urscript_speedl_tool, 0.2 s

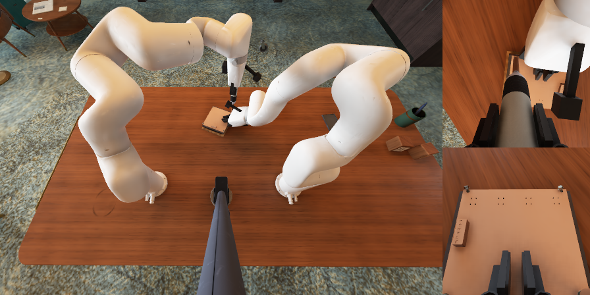R 31 729 511, -70 64 31, 40 0 91, 10. L 61 553 563, 0 100 0, -27 0 -96, 31. Camera 786, 0 91 42, 100 0 0

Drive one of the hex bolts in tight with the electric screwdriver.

speedl(in_tool([0.000, 0.000, 0.000, 0.00, 0.00, 0.00]), a=5) # right
rq_move(226) # right
speedl(in_tool([0.000, -0.001, 0.009, 0.00, 0.00, 0.00]), a=5) # left
rq_move(255) # left
